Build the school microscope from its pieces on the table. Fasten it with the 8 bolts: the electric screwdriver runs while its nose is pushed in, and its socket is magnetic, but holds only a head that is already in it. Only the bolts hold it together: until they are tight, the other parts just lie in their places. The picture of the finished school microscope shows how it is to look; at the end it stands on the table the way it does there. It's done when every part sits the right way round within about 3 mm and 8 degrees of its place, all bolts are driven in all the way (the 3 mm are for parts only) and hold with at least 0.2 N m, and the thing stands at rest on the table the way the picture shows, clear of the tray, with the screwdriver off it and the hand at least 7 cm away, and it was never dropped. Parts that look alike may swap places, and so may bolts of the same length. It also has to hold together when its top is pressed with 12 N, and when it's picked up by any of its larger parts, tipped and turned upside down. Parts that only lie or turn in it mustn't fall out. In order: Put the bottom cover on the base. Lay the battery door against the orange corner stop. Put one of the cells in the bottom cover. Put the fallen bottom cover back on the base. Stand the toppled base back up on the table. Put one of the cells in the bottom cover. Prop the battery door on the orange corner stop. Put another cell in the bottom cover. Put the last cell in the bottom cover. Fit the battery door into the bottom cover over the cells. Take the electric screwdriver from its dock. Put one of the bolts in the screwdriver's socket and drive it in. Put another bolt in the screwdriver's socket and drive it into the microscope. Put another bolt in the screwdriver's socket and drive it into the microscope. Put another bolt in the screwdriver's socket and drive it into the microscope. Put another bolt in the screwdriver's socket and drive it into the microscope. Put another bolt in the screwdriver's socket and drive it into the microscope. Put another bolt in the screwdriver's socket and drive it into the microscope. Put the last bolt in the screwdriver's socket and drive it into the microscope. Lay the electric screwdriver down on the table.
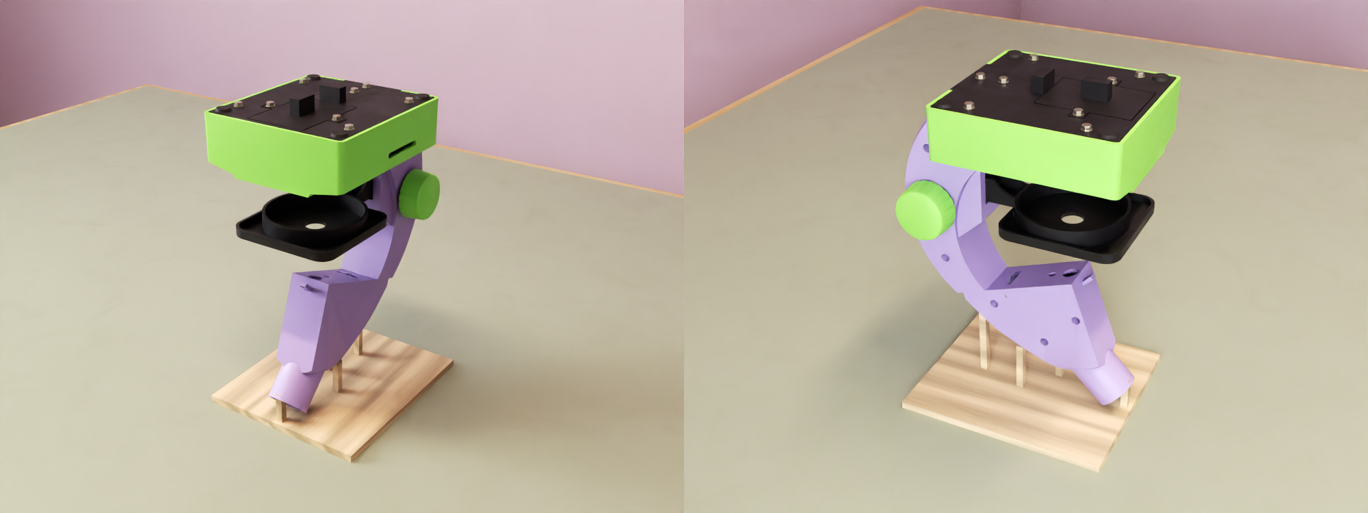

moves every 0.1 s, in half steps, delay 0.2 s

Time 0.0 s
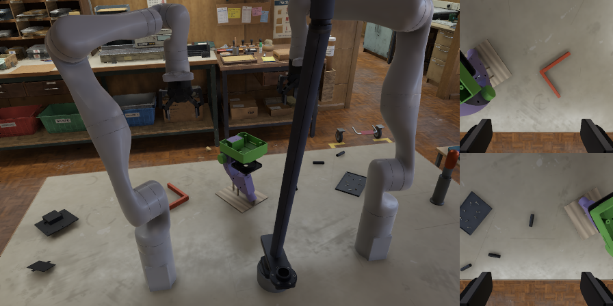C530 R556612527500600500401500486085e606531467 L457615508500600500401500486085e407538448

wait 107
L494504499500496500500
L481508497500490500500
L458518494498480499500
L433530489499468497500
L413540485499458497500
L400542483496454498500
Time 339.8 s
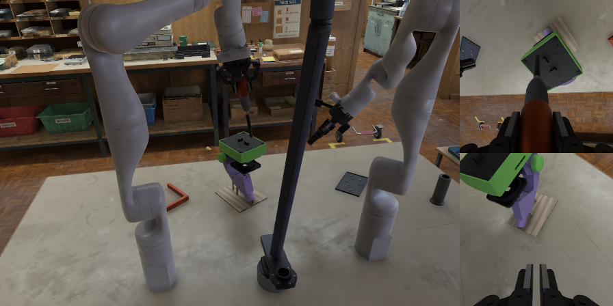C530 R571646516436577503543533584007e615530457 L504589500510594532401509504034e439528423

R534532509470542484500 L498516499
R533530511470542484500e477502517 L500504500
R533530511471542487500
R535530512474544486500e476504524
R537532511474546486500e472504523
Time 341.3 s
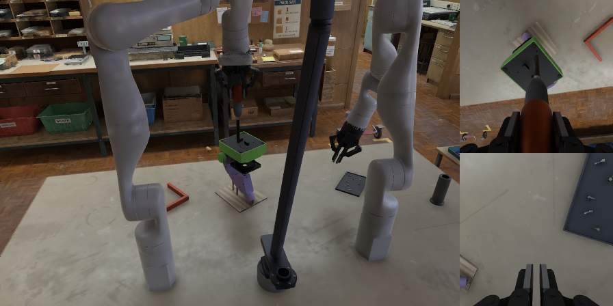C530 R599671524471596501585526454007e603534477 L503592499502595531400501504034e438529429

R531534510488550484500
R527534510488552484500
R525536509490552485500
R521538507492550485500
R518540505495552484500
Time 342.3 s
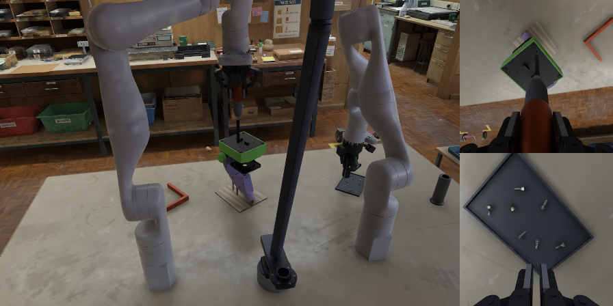C530 R610691527498600500514500401007e586545495 L503592499502595531400501504034e438529429

R500504500501504498500
hold
hold
hold
hold
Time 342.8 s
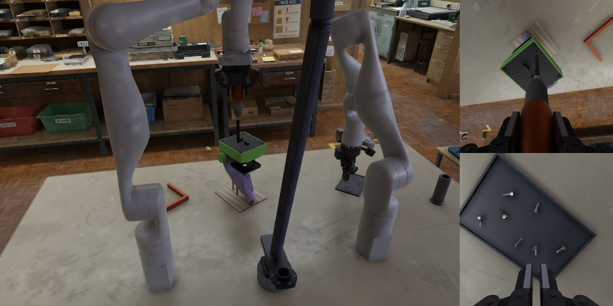C530 R610693527500600500507500400007e583546496 L503592499502595531400501504034e438529429

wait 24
R499504502500502500500 L499504497
R501516503500508500500 L498516495
R501528503500512500500 L497524496
R502534501500512500500 L498522499
R502530501500510500500e500520530 L498514499
R502522501 L500506500
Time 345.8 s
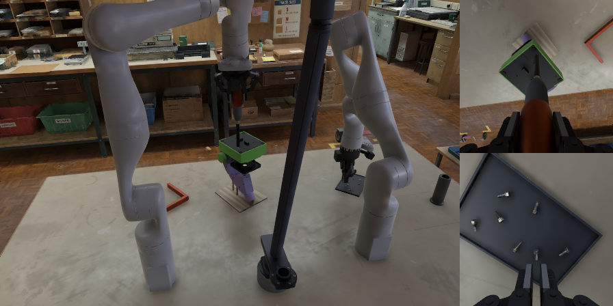C530 R610698528500600500500500400007e584549501 L503596499502595532400501504034e438529427

R502512501
L499502502
R500502500500500500495 L498502499
L501502498
hold
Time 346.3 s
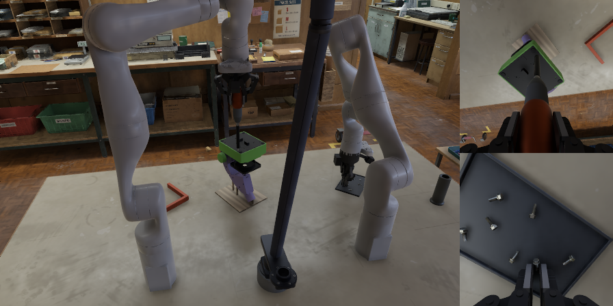C530 R610701528500600500498500400007e584551504 L503597498502595531400501504034e438529426

R498496499 L504502500
L503502504
R500504500 L500502504
R500506500 L498502504
L497502501
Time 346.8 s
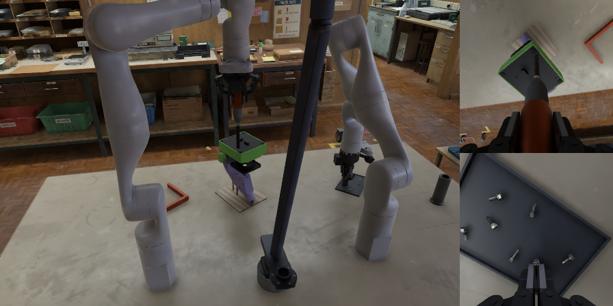C530 R610701528500600500498500400002e583551504 L503597499502595531400500504034e438529428

L498502499
L498506499
L500506500
hold
L502504501
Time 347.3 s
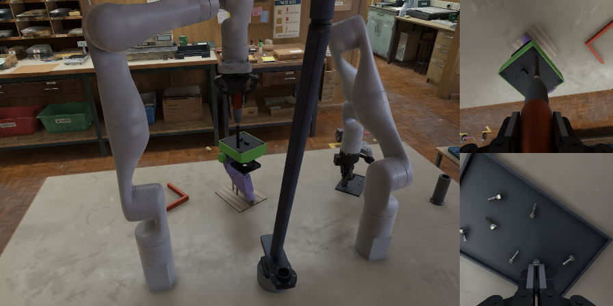C530 R610701528500600500498500400002e584551504 L503597498502595531400501504034e438529426

hold
hold
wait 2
R500494500
R500482500 L501500503
R496460500 L501498503
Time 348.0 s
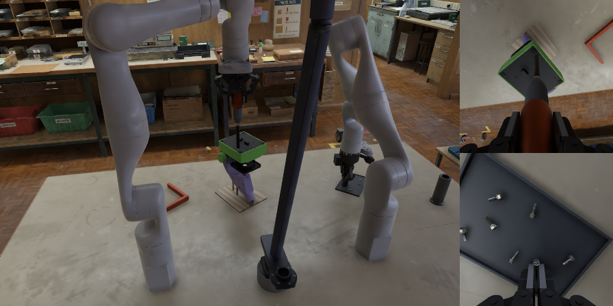C530 R610701528500600500498500400002e583551504 L503597498502595531400500504034e438529427

R491440495
R482436491500484504500e508458434 L501502503
R474452489501456512500e559456445 L500502500
R472464489503438515500e584462456
R470462493505438516500 L501502498
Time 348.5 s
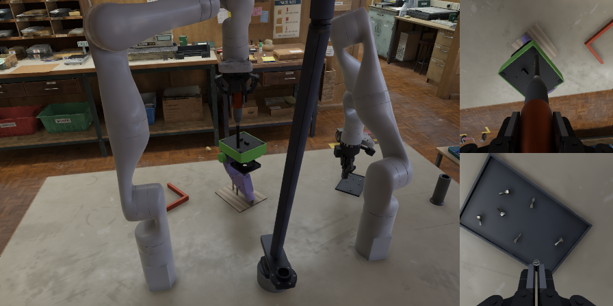C530 R608688527497600500507501400002e587541490 L503597499502595531400500504034e438529428

R470460493507442517500 L501502498
R469462490508446515500 L503502499
R469464490509448516500 L504502502
R467466489510448515500
R469468490510448515500 L500502504
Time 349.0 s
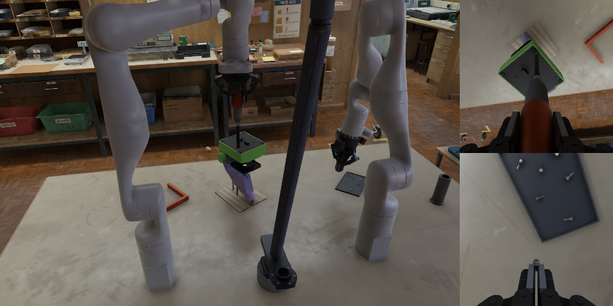C530 R599678524483599501558511419002e600535479 L503597498501595532400500504034e438529428

R469468490513450514500 L497502501
R470468493515452515500 L498504499
R469466490515452515500e528492472
R472466489515450515500e538492471 L503506499
R469464490519450515500e539494469
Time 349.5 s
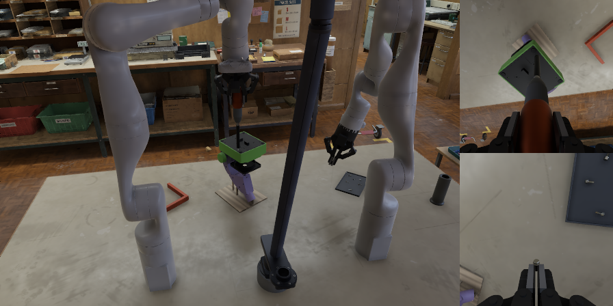C530 R591670521470595502586528457002e606532470 L503597499502595531400501504034e438529427

R467466489521450516500e537494470
R467464489522450514500e534496470
R468464488522450514500e530498473
R468464488524452515500e527498474
R467464489526452516500e528500477
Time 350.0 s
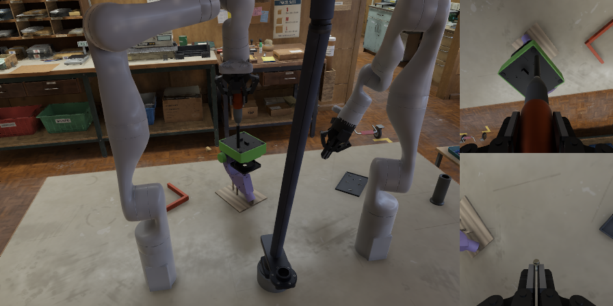C530 R582660519458591502590542507002e615531461 L503597499502595532400500504034e438529427

R467464489527452517500e528500477
R468462488528454515500e528500477
R468462488528454515500e530502477
R466464491530456516500e537504481
R466466491530458516500e546506486
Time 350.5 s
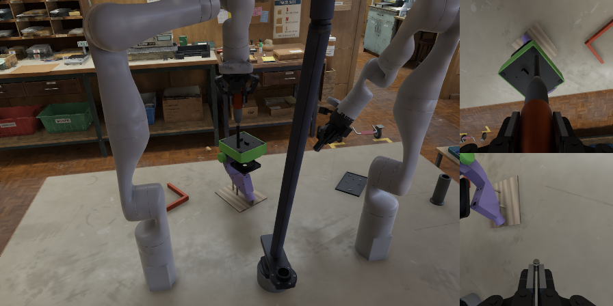C530 R574650515446584503571544556002e621530454 L503597499502595532400500504034e438529427

R469468490531460514500e549508485
R468472492531460514500
R465478493533460515500
R459484496535462514500
R456488497538462513500
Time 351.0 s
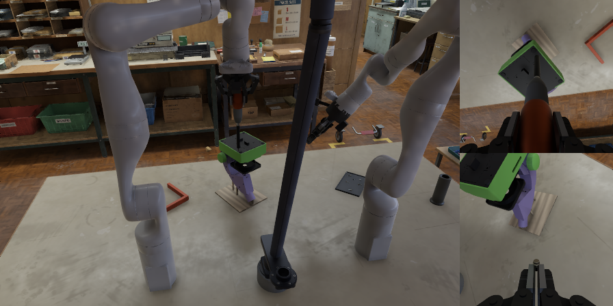C530 R565641513435576503537529589002e632532451 L503597499502595532400500504034e438529427

R457492500535466512500
R463496501528474511500
R475500500517482507500
R491500500507492504500
R497500501
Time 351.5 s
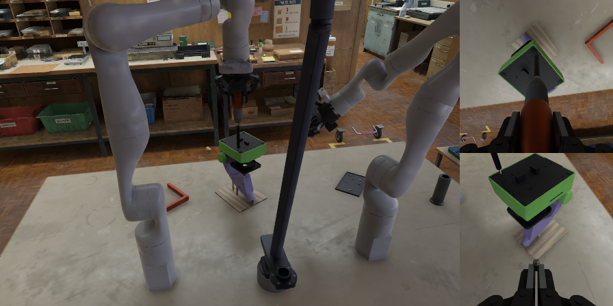C530 R554639513426567503506502600002e644537456 L503597498502595532400500504034e438529427

R500500500
hold
hold
L500502500
L500494500
L500482500
